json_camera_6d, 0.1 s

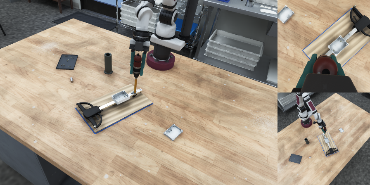R -10 -89 910, -12 93 35, -99 -15 5, 32. Camera 1448, 8 -75 -66
{"arm": {"position": [-0.010, -0.089, 0.910], "rotation": [-0.100, 0.339, -0.936, -0.988, -0.148, 0.052], "gripper": 0.032}}

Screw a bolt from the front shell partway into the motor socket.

{"arm": {"position": [-0.010, -0.086, 0.913], "rotation": [-0.100, 0.339, -0.935, -0.988, -0.148, 0.052], "gripper": 0.000}}
